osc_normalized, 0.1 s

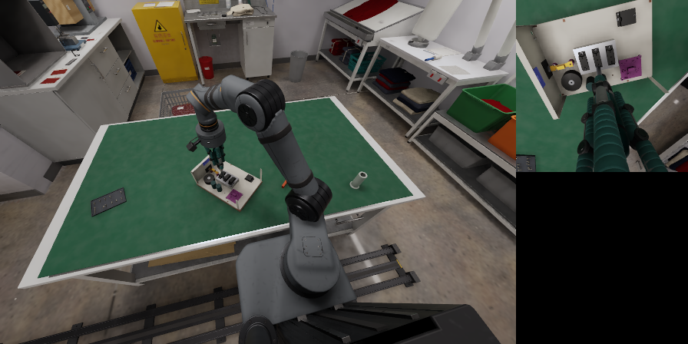R 528 212 185, -1 0 -100, -26 -97 0, 30. Base. Camera 12 153 772, 58 -13 -80, -22 -98 0

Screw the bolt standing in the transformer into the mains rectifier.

[-0.001, -0.006, 0.006, 0.000, 0.000, 0.000, 0.99, 0.000, 0.000, 0.000]
